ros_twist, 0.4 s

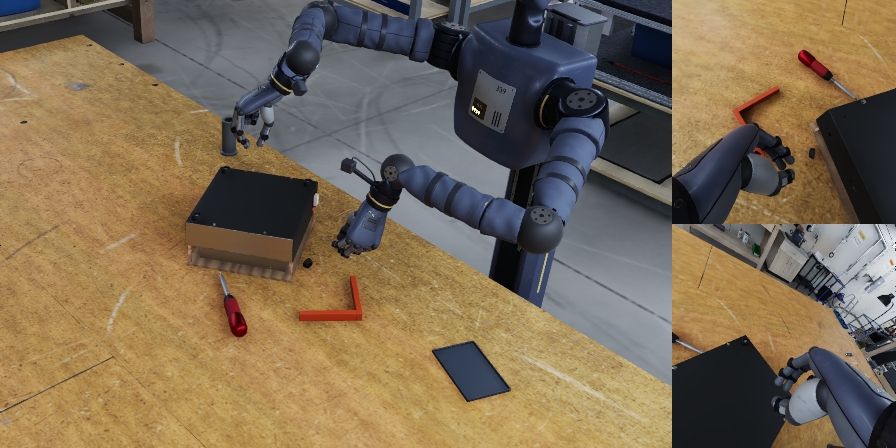R 640 -199 251, 0 -1 -100, 91 -42 1, 14, tips 15 32 124, 23 61 125, 6 61 125, -10 40 66, -21 39 59. L 547 30 91, 2 -67 -74, -61 -60 53, 4, tips 15 -38 125, 24 -56 125, 6 -56 125, -10 -40 66, -21 -39 59. Base. Camera 1475 1273 1152, -49 -67 -55, -83 56 6

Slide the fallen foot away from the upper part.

right_twist: {linear: {x: 0.000, y: 0.000, z: 0.000}, angular: {x: 0.00, y: 0.00, z: 0.00}}
right_gripper: {position: 0.014}
right_thumb: {thumb_x: 0.000, thumb_y: 0.000, thumb_z: 0.000}
right_index: {index_x: 0.000, index_y: 0.000, index_z: 0.000}
right_middle: {middle_x: 0.000, middle_y: 0.000, middle_z: 0.000}
right_ring: {ring_x: 0.000, ring_y: 0.000, ring_z: 0.000}
right_little: {little_x: 0.000, little_y: 0.000, little_z: 0.000}
left_twist: {linear: {x: 0.000, y: 0.000, z: 0.000}, angular: {x: 0.00, y: 0.00, z: 0.00}}
left_gripper: {position: 0.067}
left_thumb: {thumb_x: 0.000, thumb_y: 0.120, thumb_z: -0.004}
left_index: {index_x: -0.017, index_y: -0.117, index_z: -0.007}
left_middle: {middle_x: 0.000, middle_y: 0.034, middle_z: -0.117}
left_ring: {ring_x: 0.000, ring_y: 0.000, ring_z: 0.000}
left_little: {little_x: 0.000, little_y: 0.000, little_z: 0.000}
cmd_vel: {linear: {x: 0.000, y: 0.000}, angular: {z: 0.000}}
